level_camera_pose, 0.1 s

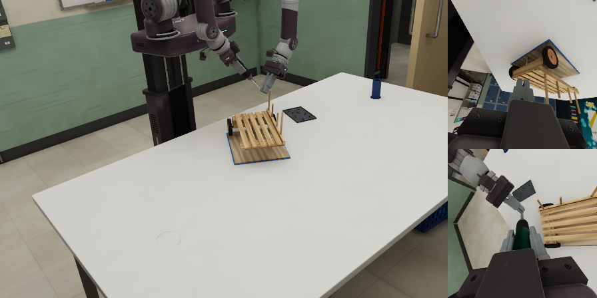R 26 507 1634, 50 76 41, 14 39 -91, 31. L 123 637 1709, -51 76 -41, 62 0 -78, 2. Base. Camera 794, -4 47 88, 100 8 0
R506627658550576541514539409031 L531659677449576459562500422002 B500500500

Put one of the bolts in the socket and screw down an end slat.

R506627658550576541515539409021 L530659677449576459562500422004
